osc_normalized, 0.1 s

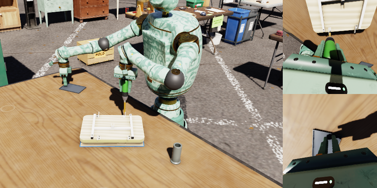R 597 -342 25, -2 0 -100, -36 -93 0, 14. L 409 188 193, 0 0 -100, 76 -65 0, 33. Base. Camera 963 1350 849, -43 -77 -47, -89 46 6

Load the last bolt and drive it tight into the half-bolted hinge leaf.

[-0.024, -0.009, 0.014, 0.008, 0.047, 0.000, 0.75, 0.000, 0.000, 0.000, 0.000, 0.000, 0.000, 0.58, 0.000, 0.000, 0.000]
